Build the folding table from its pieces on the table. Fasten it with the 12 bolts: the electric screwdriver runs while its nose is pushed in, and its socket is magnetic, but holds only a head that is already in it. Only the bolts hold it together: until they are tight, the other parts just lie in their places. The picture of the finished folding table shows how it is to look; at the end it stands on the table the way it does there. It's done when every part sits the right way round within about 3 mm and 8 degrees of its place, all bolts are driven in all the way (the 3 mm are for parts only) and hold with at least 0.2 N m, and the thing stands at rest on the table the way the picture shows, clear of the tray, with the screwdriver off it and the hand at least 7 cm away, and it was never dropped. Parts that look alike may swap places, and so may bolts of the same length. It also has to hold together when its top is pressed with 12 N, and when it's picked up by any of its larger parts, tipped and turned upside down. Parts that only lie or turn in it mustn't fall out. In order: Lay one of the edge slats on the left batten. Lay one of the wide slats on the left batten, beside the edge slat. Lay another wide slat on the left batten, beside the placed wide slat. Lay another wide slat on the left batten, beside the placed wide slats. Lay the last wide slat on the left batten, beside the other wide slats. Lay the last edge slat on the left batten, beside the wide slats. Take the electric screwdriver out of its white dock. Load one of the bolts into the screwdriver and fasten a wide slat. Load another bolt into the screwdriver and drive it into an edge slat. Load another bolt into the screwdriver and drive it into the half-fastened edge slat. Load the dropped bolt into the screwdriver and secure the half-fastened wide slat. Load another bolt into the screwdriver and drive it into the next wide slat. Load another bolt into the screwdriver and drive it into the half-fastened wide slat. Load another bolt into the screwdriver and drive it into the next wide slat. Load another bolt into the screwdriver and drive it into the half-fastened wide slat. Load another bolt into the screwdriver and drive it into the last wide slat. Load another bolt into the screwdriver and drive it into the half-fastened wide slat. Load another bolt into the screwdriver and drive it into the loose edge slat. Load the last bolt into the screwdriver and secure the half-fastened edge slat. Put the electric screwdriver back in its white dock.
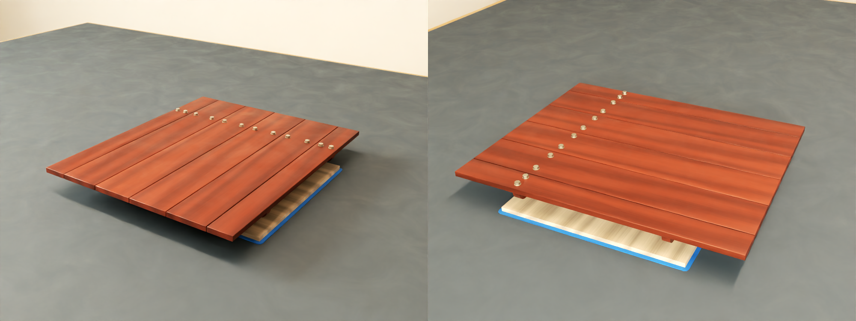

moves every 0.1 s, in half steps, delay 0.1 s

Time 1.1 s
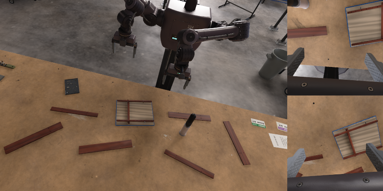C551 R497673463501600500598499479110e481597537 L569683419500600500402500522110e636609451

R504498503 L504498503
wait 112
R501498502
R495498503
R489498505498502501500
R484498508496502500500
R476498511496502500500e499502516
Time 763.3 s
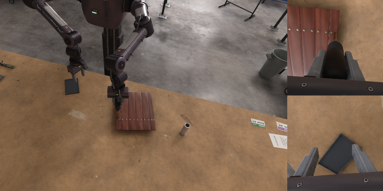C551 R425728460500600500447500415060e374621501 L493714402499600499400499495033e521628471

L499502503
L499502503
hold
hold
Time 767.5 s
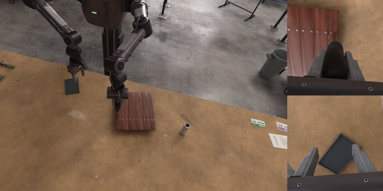C551 R425728460500600500447500415060e374621501 L493715402500600500400500495033e520629471

hold
L501500506
L501502506
L501502506
L501502506
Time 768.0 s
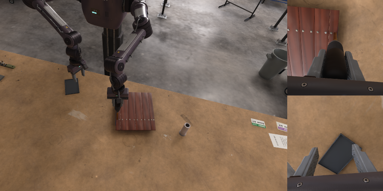C551 R425728460500600500447500415060e374621501 L493716402499600500400499495033e520630471

L500504504
L500508504
L498510505
L498510505
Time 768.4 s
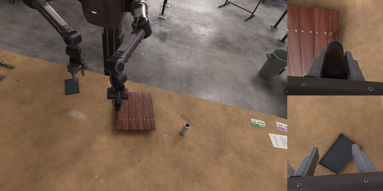C551 R425728461500600500447500415060e375621501 L493717402500600500400500495033e518630471

L500510504
L501510506
L501510506
hold
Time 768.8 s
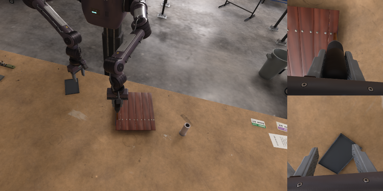C551 R425728461500600499447500415060e375621501 L493717402500600500400500495033e518631471

L501510506
hold
hold
hold
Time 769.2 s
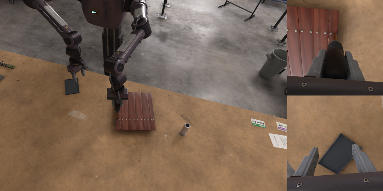C551 R425728461500600500447500415060e375621501 L493718402500600499400500495033e518631471

hold
L501510506
hold
hold
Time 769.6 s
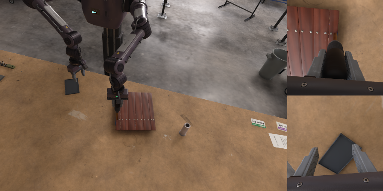C551 R425728461500600500447500415060e375621501 L493718402500600499400500495033e518631471

hold
L501510506
hold
L501510506
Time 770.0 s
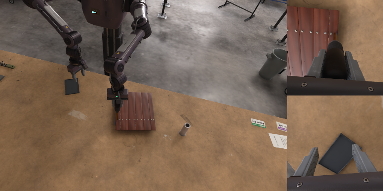C551 R425728461500600499447500415060e375621501 L493718402500600499400500495033e518631471

L503510505
Le488504499
L501510506
hold
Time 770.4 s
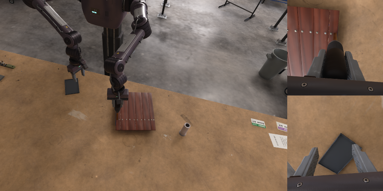C551 R425728461500600499447500415060e375621501 L493718402499600500400499495033e518630471

hold
L501512506
hold
hold
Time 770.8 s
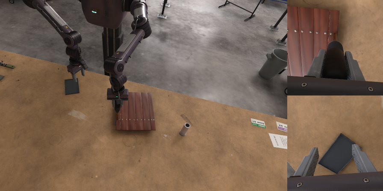C551 R425728461500600499447500415060e375621501 L493718402500600499400500495033e518630471

hold
hold
hold
hold
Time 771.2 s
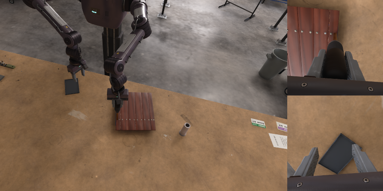C551 R425728461500600500447500415060e375621501 L493718402500600499400500495033e518630471

hold
hold
hold
L501510506
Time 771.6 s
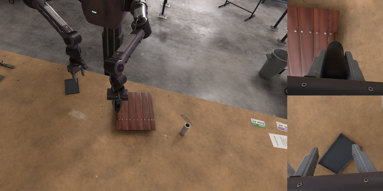C551 R425728461500600500447500415060e375621501 L493718402499600500400499495033e518631471

hold
hold
hold
hold
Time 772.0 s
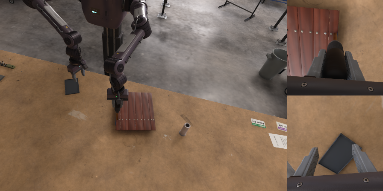C551 R425728461500600500447500415060e375621501 L493719402500600500400499495033e518631471

hold
hold
hold
hold
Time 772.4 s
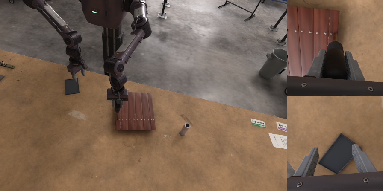C551 R425728461500600500447500415060e375621501 L493719402500600500400500494033e518631471

hold
hold
hold
hold
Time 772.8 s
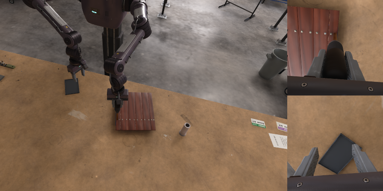C551 R425728461500600500447500415060e375621501 L493719402500600499400500495033e518631471

hold
hold
hold
hold
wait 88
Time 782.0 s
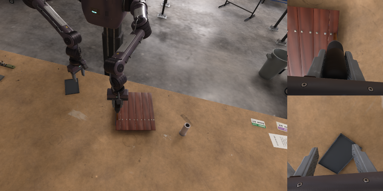C551 R425728461500600500447500415060e375621501 L493719402500600499400500495033e518631471

hold
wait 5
L501506506
L501502506
L501494506
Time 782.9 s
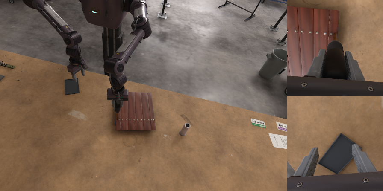C551 R425728461500600500447500415060e375621501 L493718402500600499400500495033e518630471

L502484508
L503470516
L508450527e523464507
L513446547
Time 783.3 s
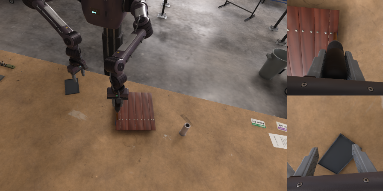C551 R425728460500600500447500415060e374621501 L494714403500600499400500495033e524625472

L520450561e560454520
L526454574e569452529
L532460587
L533460590501500497500e571466544
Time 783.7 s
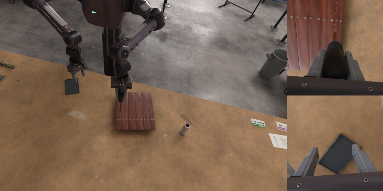C551 R425728461500600500447500415060e374621501 L499704417500600499400500495033e542616480

L531458589
L526462583e555482543
L521468569500498500500e542482538
L515476550e526480528
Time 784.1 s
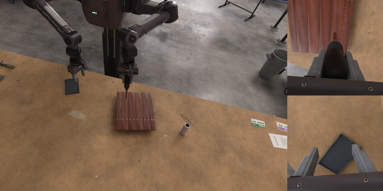C551 R425728461500600500447500415060e374621501 L506695437501600498400501494033e556610490

L509484533
L503490516
hold
L497496504
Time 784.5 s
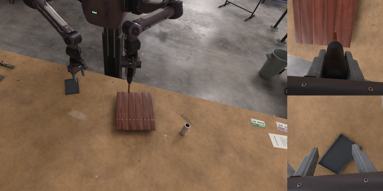C551 R425728460500600500447500415060e374621501 L508694441501600499400501494033e559609493

hold
hold
hold
L499496503 B500504500
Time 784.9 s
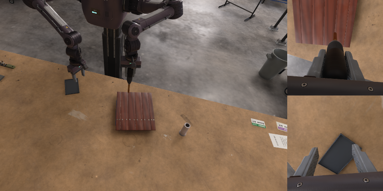C551 R425728460500600500447500415060e374621501 L508694441501600499400501494033e559609493

B500511500
B500520500
B500528500
B500536500
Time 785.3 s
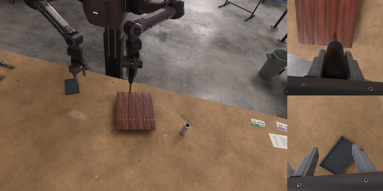C551 R431728459501600499447500415060e382621499 L513693440501600499400501494033e567609491

B500542500
B500548501
B500552501
B500554500
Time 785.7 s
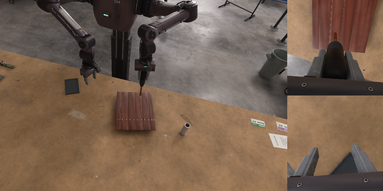C551 R451728455500600500447500415060e403621495 L533694436501600499400501494033e588609487

B500556500
B500557500
B500556500
B500554500
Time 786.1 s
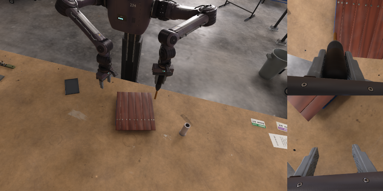C551 R479728449500600500447500415060e428621489 L561694429501600499400501494033e612609481

B500550501
B500545501
B500540500
B500534500
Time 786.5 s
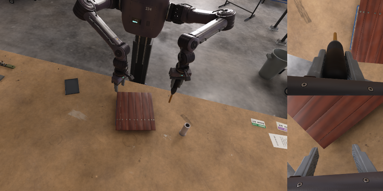C551 R497728444500600500447500415060e448621485 L580694426501600499400500494033e632609477

B500526500
B500517500
B500509500
hold
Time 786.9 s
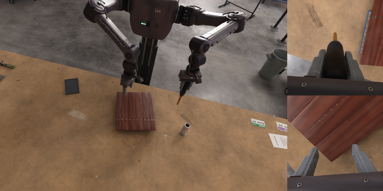C551 R508728442500600500447500415060e456621483 L590694423501600499400500494033e641609475

hold
hold
hold
hold
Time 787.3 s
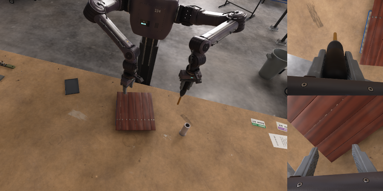C551 R507728442500600500447500415060e456621483 L589694423501600499400501494033e641609475

hold
hold
hold
hold
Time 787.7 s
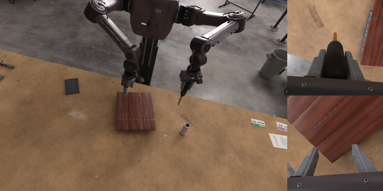C551 R508728442500600500447500415060e456621483 L590694423501600499400501494033e641609475

hold
hold
hold
L501496497
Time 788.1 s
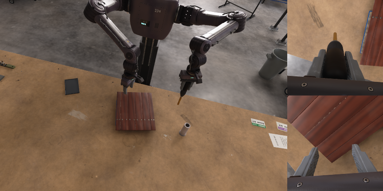C551 R507728442500600500447500415060e456621483 L590694423501600499400501494033e641609475

L504498485
L513500465
L521502441
L527506421
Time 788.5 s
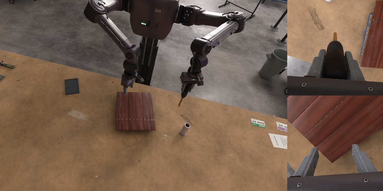C551 R507728442500600500447500415060e456621483 L592694417501600499400501494033e638609472

L531508406500502500500
L531506406e432504454
L527504417
L521500437
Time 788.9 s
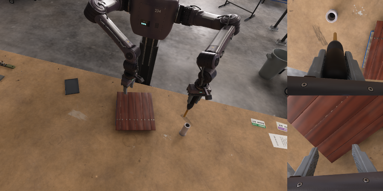C551 R507728442500600500447500415060e456621483 L599697396500600500400500495033e625611464

L515496462
L508494483
L503496496
hold
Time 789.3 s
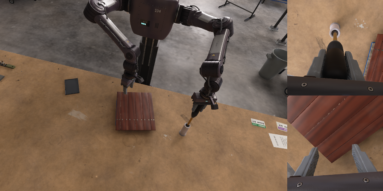C551 R507728442500600500447500415060e456621483 L602697388501600499400501495033e620612461

L498496505
hold
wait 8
L498502505
L499510507
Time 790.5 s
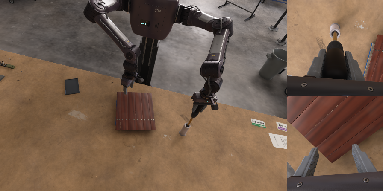C551 R507728442500600500447500415060e456621483 L602698388501600499400501495033e620613461

L499526507
L499544507
L501556506500502500500
L500560504
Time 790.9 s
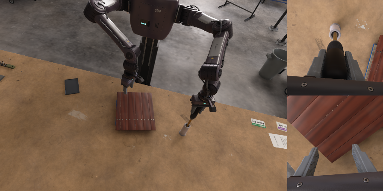C551 R507728442500600500447500415060e456621483 L602707388501600500400501495033e621617460

L497556504500500500500
L497548504
L495534504
L498524505
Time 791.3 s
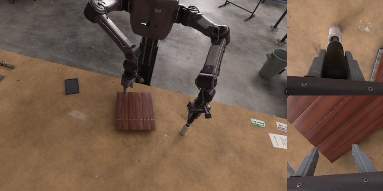C551 R507728442500600500447500415060e456621483 L602718388501600500400501495033e620624458

L500514504
L500510504
L498508505
L498508505
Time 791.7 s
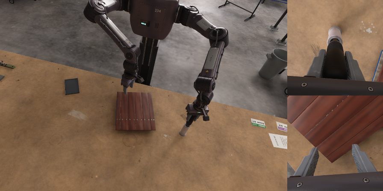C551 R507728442500600500447500415060e456621483 L602723388500600500400500495033e620626458

L498508505
L498508505
L498504505e489522494
Re504504498 L496500506
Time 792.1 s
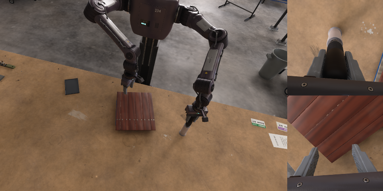C551 R507728442500600500447500415060e456620482 L602725388501600499400501495033e620628458

L496500506e487514495
Re502508499
Le485504496
Re504508500
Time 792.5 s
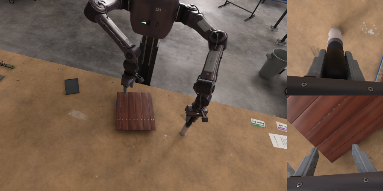C551 R507728442500600500447500415060e456621482 L602725388501600499400501495033e620630458

Le485502496
Re503508501
Le485502496
Re503508501
